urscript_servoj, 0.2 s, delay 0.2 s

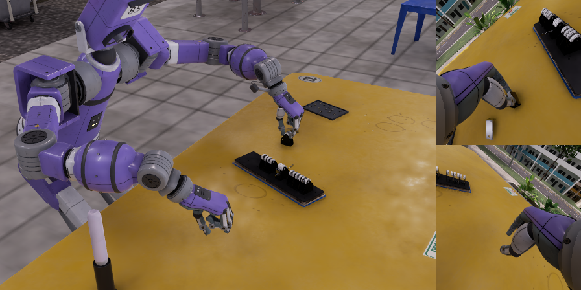R joints 120 53 -86 76 100 -47 -11, 668 -254 101, 6 13 -99, 87 49 11, 17, tips 15 24 125, 15 70 125, 6 43 74, -10 40 66. L joints 83 72 -48 103 65 -64 26, 547 363 44, -8 0 -100, -100 5 8, 5, tips 15 -33 124, 15 -61 125, 7 -45 63, -10 -43 55. Torso joints 292. Base. Camera 1268 -1135 905, -49 73 -48, 84 54 -3
servoj([2.1023, 0.9316, -1.5061, 1.3222, 1.7388, -0.8256, -0.1850]) # right
rq_move(210) # right
set_thumb([0.015, 0.024, 0.125]) # right
set_index([0.015, 0.070, 0.125]) # right
set_middle([0.006, 0.043, 0.074]) # right
set_ring([-0.010, 0.040, 0.066]) # right
servoj([1.4414, 1.2593, -0.8415, 1.7947, 1.1427, -1.1123, 0.4466]) # left
rq_move(240) # left
set_thumb([0.015, -0.033, 0.124]) # left
set_index([0.015, -0.061, 0.125]) # left
set_middle([0.007, -0.045, 0.063]) # left
set_ring([-0.010, -0.043, 0.055]) # left
set_torso([0.292])
set_base([0.000, 0.000, 0.0000])

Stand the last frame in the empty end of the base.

servoj([2.1022, 0.9317, -1.5059, 1.3220, 1.7393, -0.8259, -0.1861]) # right
rq_move(211) # right
set_thumb([0.015, 0.025, 0.125]) # right
set_index([0.015, 0.069, 0.125]) # right
servoj([1.4716, 1.2627, -0.8228, 1.8078, 1.1780, -1.1542, 0.4160]) # left
rq_move(255) # left
set_thumb([0.016, -0.042, 0.122]) # left
set_index([0.017, -0.052, 0.123]) # left
set_ring([-0.010, -0.043, 0.056]) # left
